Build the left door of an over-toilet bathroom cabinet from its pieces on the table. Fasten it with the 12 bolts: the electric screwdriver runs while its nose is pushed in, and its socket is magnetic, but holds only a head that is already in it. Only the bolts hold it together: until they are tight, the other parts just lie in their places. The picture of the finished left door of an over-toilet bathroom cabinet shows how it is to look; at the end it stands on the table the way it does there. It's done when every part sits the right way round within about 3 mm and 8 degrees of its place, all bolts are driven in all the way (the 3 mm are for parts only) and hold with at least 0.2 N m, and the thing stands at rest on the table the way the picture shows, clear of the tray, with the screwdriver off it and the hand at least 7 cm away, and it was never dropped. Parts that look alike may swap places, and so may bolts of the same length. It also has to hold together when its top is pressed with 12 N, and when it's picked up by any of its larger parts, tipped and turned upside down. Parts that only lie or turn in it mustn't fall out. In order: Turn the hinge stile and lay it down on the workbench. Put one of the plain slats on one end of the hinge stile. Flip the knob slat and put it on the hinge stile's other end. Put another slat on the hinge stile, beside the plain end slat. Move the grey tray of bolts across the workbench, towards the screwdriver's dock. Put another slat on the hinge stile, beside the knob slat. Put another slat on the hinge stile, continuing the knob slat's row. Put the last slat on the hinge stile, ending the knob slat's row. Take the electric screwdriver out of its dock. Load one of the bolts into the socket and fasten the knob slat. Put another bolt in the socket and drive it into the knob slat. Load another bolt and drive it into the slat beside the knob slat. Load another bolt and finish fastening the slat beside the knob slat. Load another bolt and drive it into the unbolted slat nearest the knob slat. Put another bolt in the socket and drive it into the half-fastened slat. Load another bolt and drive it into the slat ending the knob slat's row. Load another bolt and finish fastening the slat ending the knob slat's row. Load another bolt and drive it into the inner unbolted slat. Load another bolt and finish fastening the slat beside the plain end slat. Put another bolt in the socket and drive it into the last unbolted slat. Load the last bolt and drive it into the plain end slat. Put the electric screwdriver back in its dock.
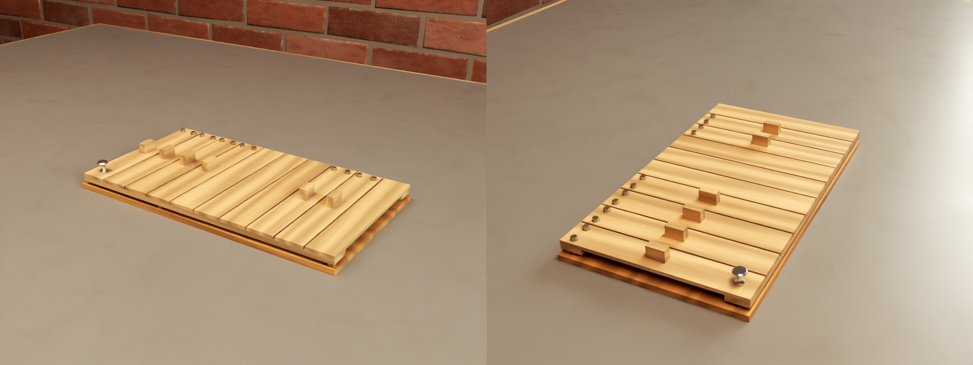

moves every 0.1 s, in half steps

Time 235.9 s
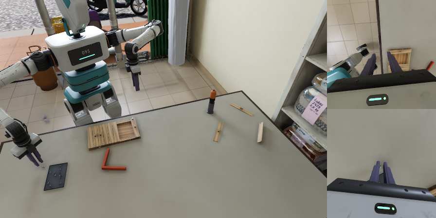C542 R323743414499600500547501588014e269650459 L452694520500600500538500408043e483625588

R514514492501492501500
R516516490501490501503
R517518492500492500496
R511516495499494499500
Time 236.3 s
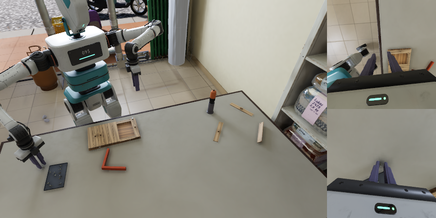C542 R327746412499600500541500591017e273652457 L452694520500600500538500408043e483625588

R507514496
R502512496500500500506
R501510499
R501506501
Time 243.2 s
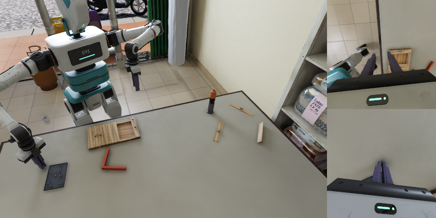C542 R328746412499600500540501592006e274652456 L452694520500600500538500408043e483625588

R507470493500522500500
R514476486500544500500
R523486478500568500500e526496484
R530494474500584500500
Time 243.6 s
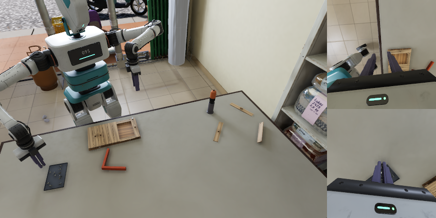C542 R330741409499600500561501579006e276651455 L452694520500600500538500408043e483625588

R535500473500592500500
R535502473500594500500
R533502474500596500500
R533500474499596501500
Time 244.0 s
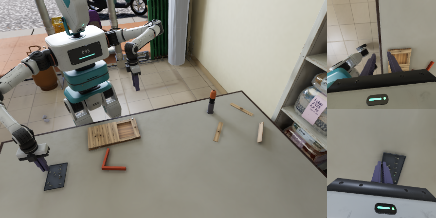C542 R338741403500600502599500511006e285653450 L452694520500600500538500408043e483625588

R532498472499596501500e539500483
R532498472499596499500
R533496474499596499500
R533500477500594500500
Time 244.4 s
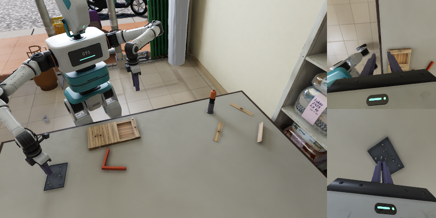C542 R346741397501600501581500442006e293654447 L452693520500600500538500408043e483626588

R532504475499590501500
R530508477499580501500
R520514484500558500500
R512522492499536499500
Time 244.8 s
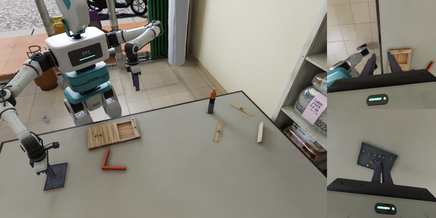C542 R352742392501600501536501407006e302656445 L452694520500600500538500408043e483626588

R504526496499516499500
R499524499500504500500
R499518499
R501512499
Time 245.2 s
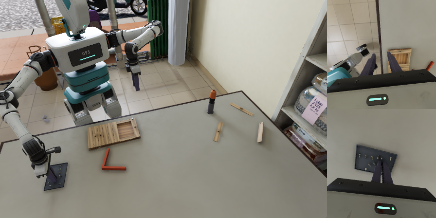C542 R352747391501600501529501404006e304658445 L452694520500600500538500408043e483626588

hold
R500502500
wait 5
R500500500500500500514
R500500500500500500504
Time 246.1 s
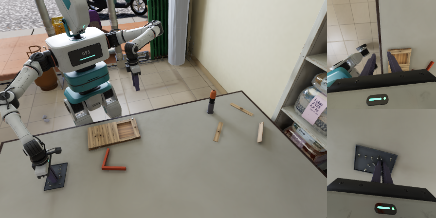C542 R353748391501600501529501404006e304658445 L452694520500600500538500408043e483626588

hold
hold
hold
hold
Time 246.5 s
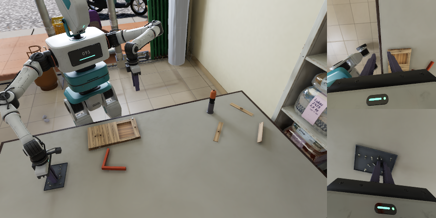C542 R353748391501600501529501404010e304658445 L452694520500600500538500408043e483626588

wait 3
R500498500
R500494500
R500488500
R500480500
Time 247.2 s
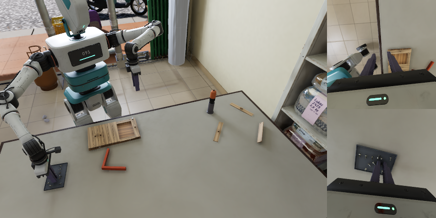C542 R353746391501600501529500404010e304658445 L452694520500600500538500408043e483626588

R500476500
R499476499
R499480499
R500486500
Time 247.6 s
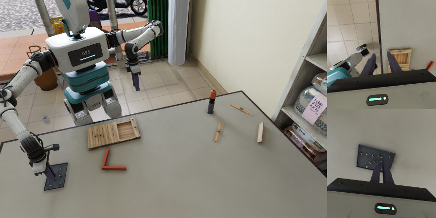C542 R352742391501600501529500404010e303656445 L452694520500600500538500408043e483626588

R500492500
hold
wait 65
R499500501500500500490
R491500505500494500500
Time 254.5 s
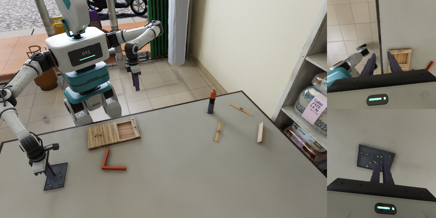C542 R352741391501600501529501404010e302655445 L452694520500600500538500408043e483626588

R481502512500484500500
R470502518500476500500
R461502520500470500500
R457502522500466500500
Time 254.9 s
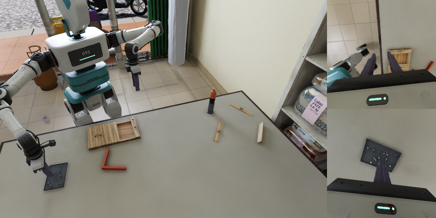C542 R346741395501600501545500411000e295655447 L452694520500600500538500408043e483626588

R457504522500464500500
R463506522501468501500
R471508519501476501500
R483512511501486499500
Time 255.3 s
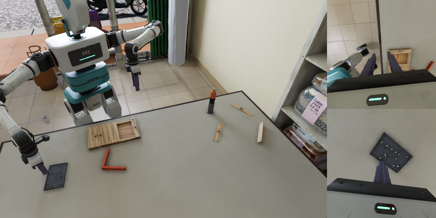C542 R338742399500600501564500424000e286654450 L452694520500600500538500408043e483626588

R491516505
R501514504
R504510504
R506506506
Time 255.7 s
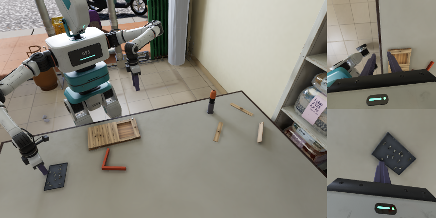C542 R338745400501600501566500425000e285655450 L452694520500600500538500408043e483626588

R506504506
R507502504
R508500506
R508500506
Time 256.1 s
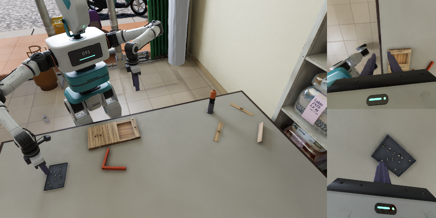C542 R339746402501600501566500425000e286655450 L452694520500600500538500408043e483626588

R508500506
R506498506
R506496506
R504484504
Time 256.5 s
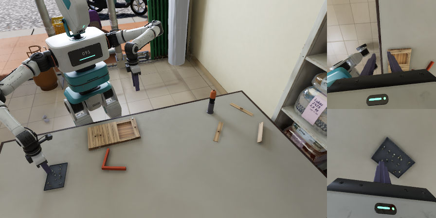C542 R341745403501600501566500425000e286655450 L452694520500600500538500408043e483626588

R504474502500496500540
R509472495500478500540
R516474488500458500540
R523478484500436500540
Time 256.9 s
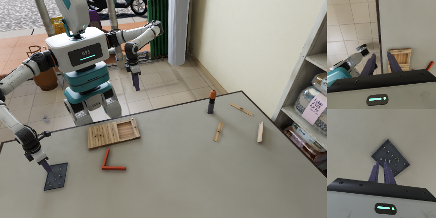C542 R343740402501600501578500437028e287654449 L452694520500600500538500408043e483626588

R529482484500418500540
R533484482499412501540e537492487
R533484482499414501540 Le500500500
R527488488500430500532e527496491
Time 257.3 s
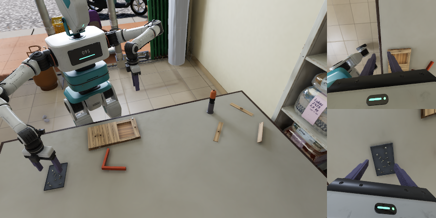C542 R349736398500600501600500496106e294653447 L452694520500600500538500408043e483625588

R519492493500450500500
R510492496500474500500
R503498500500492500500
hold
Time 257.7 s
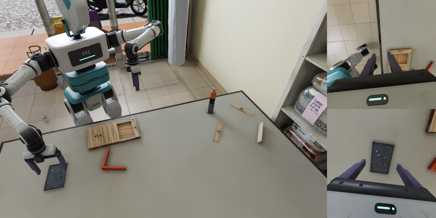C542 R352734398499600501598501519118e297652446 L452693520500600500538500408043e483626588

hold
hold
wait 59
R497502500500504500460
R494504503500518500460
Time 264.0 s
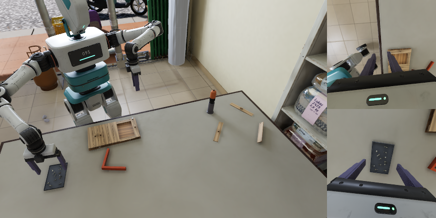C542 R352735398499600501598500518118e296652446 L452694520500600500538500408043e483626588

R489506505500538500460
R481512509500562500500
R477516514500578500500
R476516518500584500460
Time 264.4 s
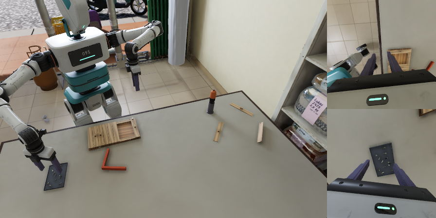C542 R348737400500600501597501475079e292653447 L452694520500600500538500408043e483626588

R474514519500584500460
R474516519500578500460
R480516516500566500460
R488518511500542500460
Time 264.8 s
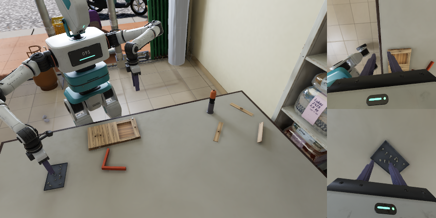C542 R343741403501600501567500426046e286654449 L452694520500600500538500408043e483626588

R494518506500522500464
R497518503
R499516501
R500514500
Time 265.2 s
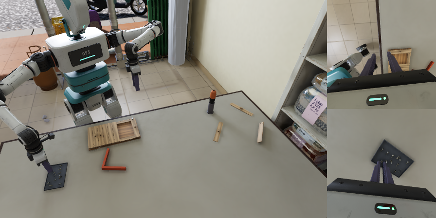C542 R342744404501600501559500419010e286655450 L452694520500600500538500408043e483626588

R500512500
R500508500
R500506500500500500490
hold
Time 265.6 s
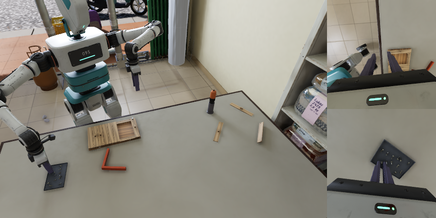C542 R342746404501600501559500420010e287656450 L452694520500600500538500408043e483626588

hold
hold
hold
hold
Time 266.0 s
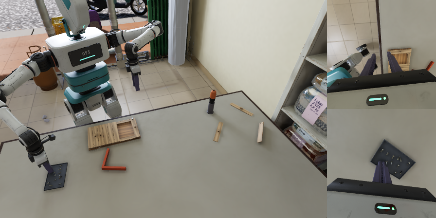C542 R342747404501600501559500420002e287656450 L452694520500600500538500408043e483626588

hold
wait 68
R500498500499500501500
R500494500496500507500
R499492501490500515500e511488495
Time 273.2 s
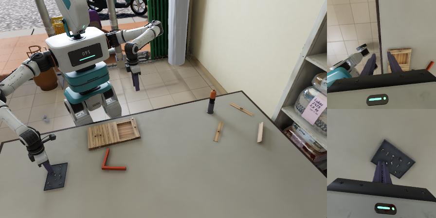C542 R342746404498600499559500420002e287655449 L452694520500600500538500408043e483626588

R500494503484500524500
R501498501478500529500
R501498501475500532500
R500496503475500532500
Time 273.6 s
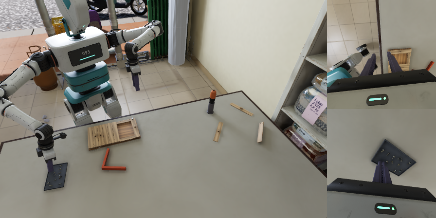C542 R342745405478596484559500419002e293654447 L452694520500600500538500408043e483626588

R500496503477500533500
R500498503477500533500
R500498503475500535500
R500498503474500533500
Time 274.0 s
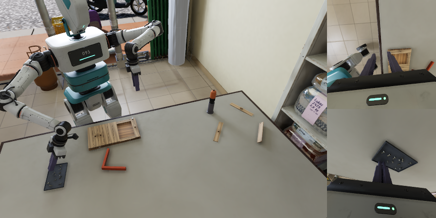C542 R342745405455583467559500419002e306657445 L452694520500600500538500408043e483626588

R501500501475500532500
R501502501478500529500
R501502501485500522500
R500502503491500514500
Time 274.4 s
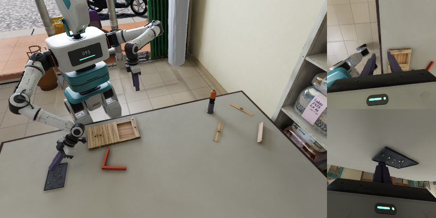C542 R342745406439565455559500419002e319662445 L452694520500600500538500408043e483626588

R500502503494500506500e520502500
R500504503497500503514
R501502501500500500507
hold
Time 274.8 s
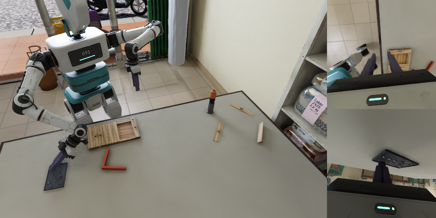C542 R342745406437562453559499419002e322663445 L452694520500600500538500408043e483626588

hold
hold
hold
hold
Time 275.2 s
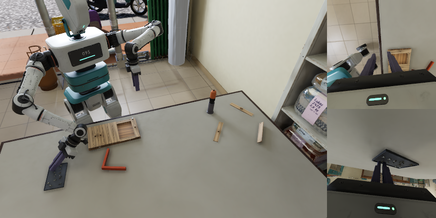C542 R342745406437562454559500419007e322663445 L452694520500600500538500408043e483626588

hold
hold
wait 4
R500494500
R501490499500500500540
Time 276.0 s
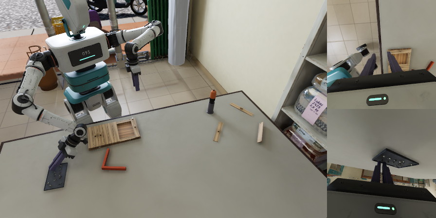C542 R342745406437562453559499419007e322662445 L452694520500600500538500408043e483626588

R501482499500500500540
R501478499503498500540
R504478496513492499540
R506480492524484496540
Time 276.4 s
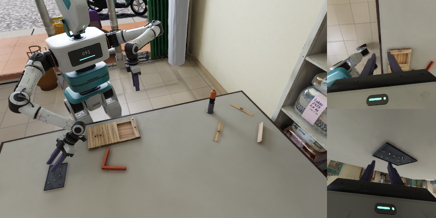C542 R343740405440566455563505422047e319659444 L452694520500600500538500408043e483626588

R510486490537476492540
R513490488546468490540
R513494488548462487540
R514494486548458484532
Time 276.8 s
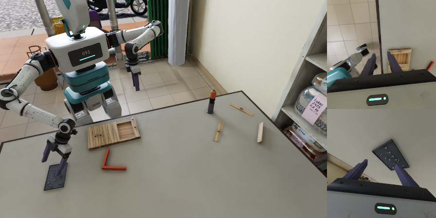C542 R346738403456584468581521446115e309653444 L452694520500600500538500408043e483626588

R514492486546456481500
R516492488542454480500
R514494486539452480500
R516494485536450477500
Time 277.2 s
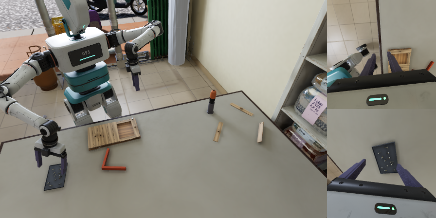C542 R349736400479597485597519485118e300650445 L452694520500600500538500408043e483626588

R513494485533452474500
R512494486529456475500
R510496490519466479500
R509498495510476488500
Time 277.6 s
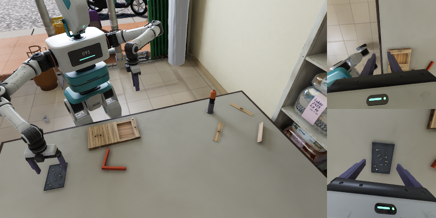C542 R351735397498600500599502516118e297651446 L452694520500600500538500408043e483626588

R503498497504488493500
hold
hold
hold
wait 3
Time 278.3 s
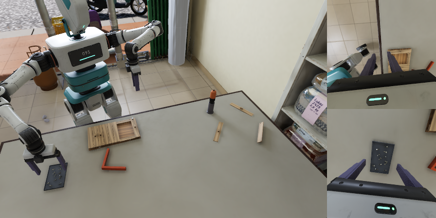C542 R352735397500600501598500519118e296651446 L452694520500600500538500408043e483626588

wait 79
R499504501
R499512501
R498524504
R500536503
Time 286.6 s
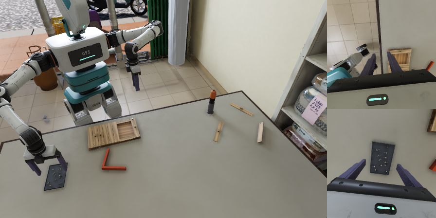C542 R351737398500600501598500519118e296652446 L452694520500600500538500408043e483626588

R500540503
R498540504
R499532501
R500526500
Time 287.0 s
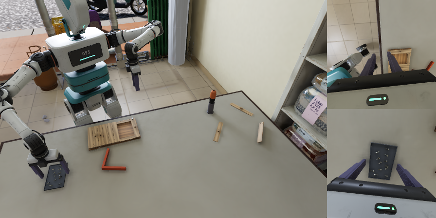C542 R351746398500600501598500519118e298656446 L452694520500600500538500408043e483626588

R500518500
R500512500
R500506497
hold
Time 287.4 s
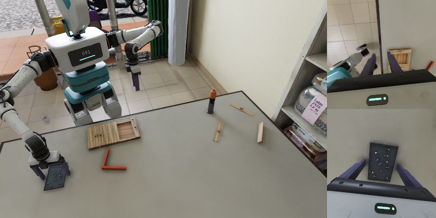C542 R351749398500600501598500519118e298657446 L452694520500600500538500408043e483626588

R500500500
R500500500501500501460
R500500500501500501460
R501500501500500500460
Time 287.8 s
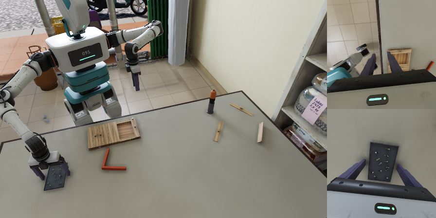C542 R351749398499600502598500519116e299657446 L452694520500600500538500408043e483626588

R501498501500500500460
R500498500500500500460
R500498500500500500490
R500498500500500500490
R500498500500500500490
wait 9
R500496500
R500490500
R500476500
